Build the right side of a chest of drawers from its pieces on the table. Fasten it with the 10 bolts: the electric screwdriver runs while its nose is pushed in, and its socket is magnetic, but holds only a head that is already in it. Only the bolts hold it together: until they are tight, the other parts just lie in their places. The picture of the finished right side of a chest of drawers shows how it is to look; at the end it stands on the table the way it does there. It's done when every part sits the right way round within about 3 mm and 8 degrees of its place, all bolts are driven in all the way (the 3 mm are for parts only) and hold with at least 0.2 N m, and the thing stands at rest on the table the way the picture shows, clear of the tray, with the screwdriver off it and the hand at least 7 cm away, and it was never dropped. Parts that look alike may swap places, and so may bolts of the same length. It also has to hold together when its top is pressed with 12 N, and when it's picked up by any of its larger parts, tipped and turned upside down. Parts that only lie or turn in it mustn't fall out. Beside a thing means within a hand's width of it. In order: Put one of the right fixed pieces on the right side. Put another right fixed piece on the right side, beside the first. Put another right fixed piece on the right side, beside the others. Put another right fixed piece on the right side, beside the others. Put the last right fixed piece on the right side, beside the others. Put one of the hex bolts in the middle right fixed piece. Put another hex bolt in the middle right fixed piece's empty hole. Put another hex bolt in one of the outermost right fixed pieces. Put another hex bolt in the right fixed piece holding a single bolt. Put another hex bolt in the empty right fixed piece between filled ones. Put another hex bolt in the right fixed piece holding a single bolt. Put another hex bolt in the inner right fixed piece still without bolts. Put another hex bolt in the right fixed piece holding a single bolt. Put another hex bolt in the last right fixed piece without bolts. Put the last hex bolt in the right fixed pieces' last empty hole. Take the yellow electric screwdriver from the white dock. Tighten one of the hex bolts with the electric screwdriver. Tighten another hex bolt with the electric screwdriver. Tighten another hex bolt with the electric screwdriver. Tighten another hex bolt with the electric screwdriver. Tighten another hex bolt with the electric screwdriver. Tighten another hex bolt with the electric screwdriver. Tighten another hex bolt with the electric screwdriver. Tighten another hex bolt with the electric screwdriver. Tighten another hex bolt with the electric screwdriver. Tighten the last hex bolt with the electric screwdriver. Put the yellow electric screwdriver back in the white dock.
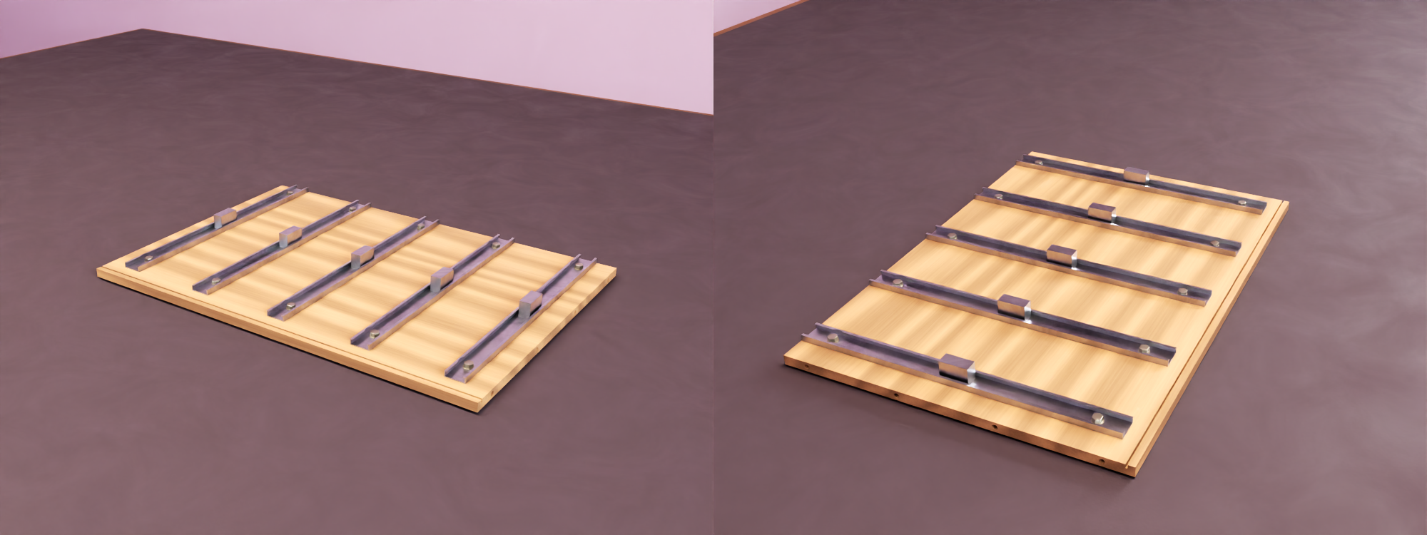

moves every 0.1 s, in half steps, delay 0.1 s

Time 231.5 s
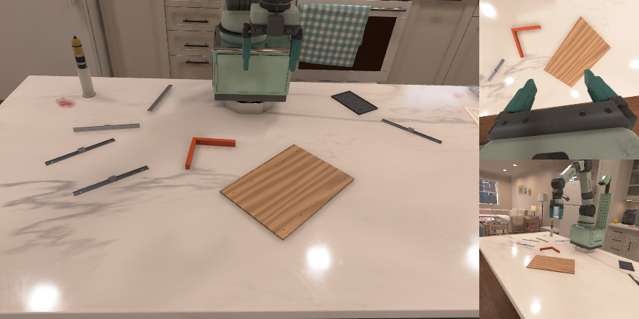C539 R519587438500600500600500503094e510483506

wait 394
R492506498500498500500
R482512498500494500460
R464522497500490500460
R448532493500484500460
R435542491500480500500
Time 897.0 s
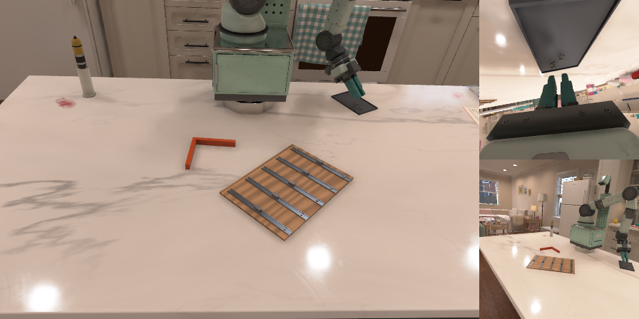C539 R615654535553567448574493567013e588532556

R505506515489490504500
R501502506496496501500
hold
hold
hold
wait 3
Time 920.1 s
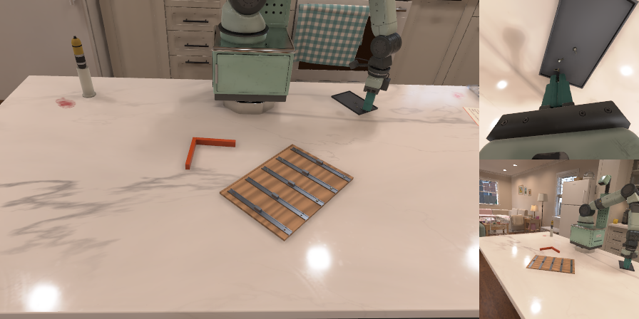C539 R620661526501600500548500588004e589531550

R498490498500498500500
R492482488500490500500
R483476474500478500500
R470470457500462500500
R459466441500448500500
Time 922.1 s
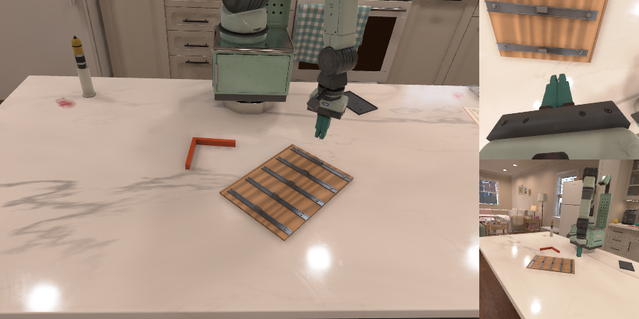C539 R562648459500600500411500546004e550511482

R412506431500474500500
R407508434500478500500
R407510436498480500500
R408510440498484500500
R411510447500488500500
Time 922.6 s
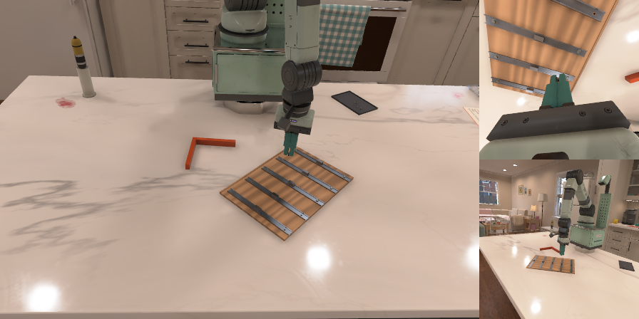C539 R537650441500600500403501525004e528514467

R412512449500490500500
R420516453500492500500
R434518462
R453520470500498502500
R473518480
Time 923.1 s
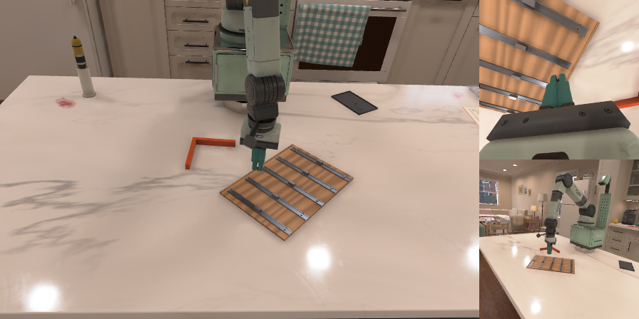C539 R516654430500600500402500518004e508520460

R488512491
R496506497
hold
hold
R500500500
hold
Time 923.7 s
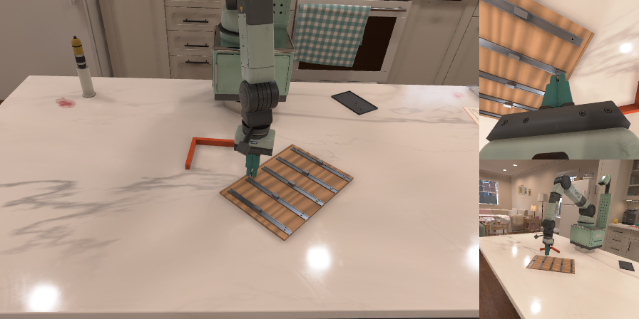C539 R514657428500600500402500518004e506523458

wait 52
R500502498
R501506496
R499508494
R500506492
R499506494
R501508494
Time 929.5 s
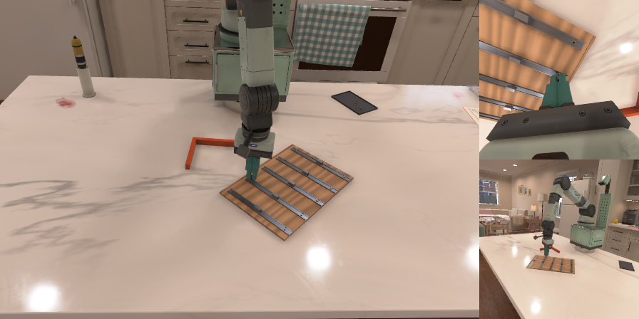C539 R514658426500600500402500518004e506524458

R499508496
R498506498
R498504500
R500504500
R500504500
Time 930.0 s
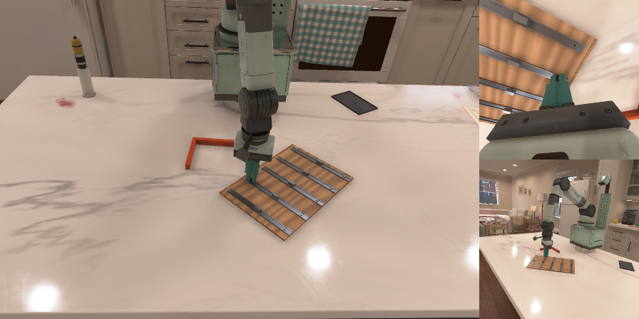C539 R514660425500600500402500518004e505526457

R502504500
hold
R500502500
R500502500
R500504500
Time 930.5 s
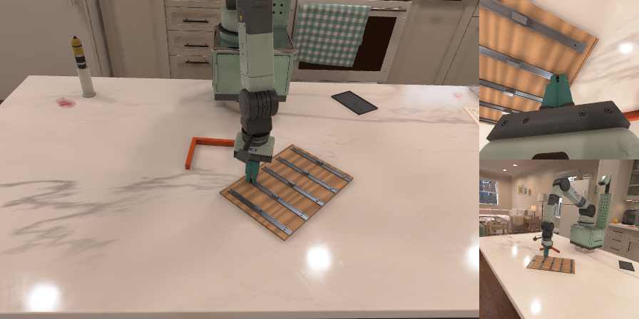C539 R514660425500600500402500518004e506526456

R500500500
hold
hold
hold
hold
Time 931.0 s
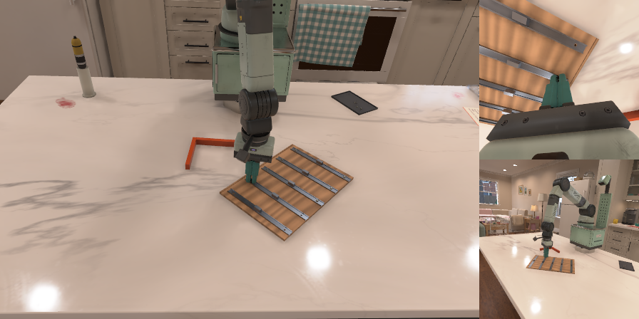C539 R514660425500600500402500518004e506526456

hold
hold
hold
hold
hold
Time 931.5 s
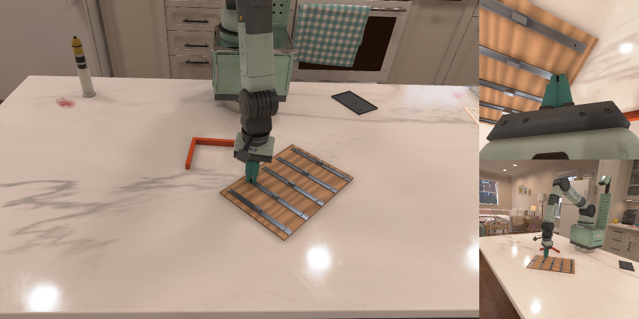C539 R514660425500600500402500518004e506526456

hold
R502502500
hold
hold
hold
